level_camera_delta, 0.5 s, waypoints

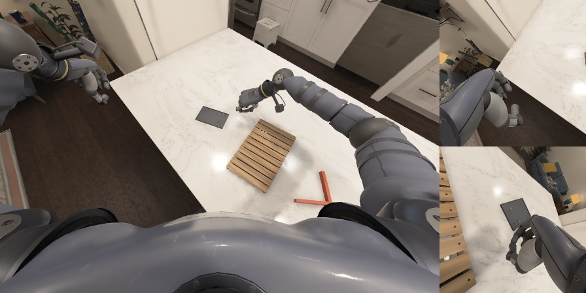R 121 548 478, -2 98 21, -100 0 -7, 0, tips 19 41 106, 19 54 107, 6 45 63, -10 43 56, -22 42 51. L -341 323 347, 0 100 0, 23 0 -97, 18, tips 17 -24 106, 17 -70 108, 6 -44 74, -10 -40 66, -22 -39 59. Base. Camera 596, 0 89 47, 100 0 0

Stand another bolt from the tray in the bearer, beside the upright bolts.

R574502427523431508501t500504498i501495497m500500501r500500500l501499501 L500500500500500500499t500500500i500500500m500500500r500500499l500500500 B500500500
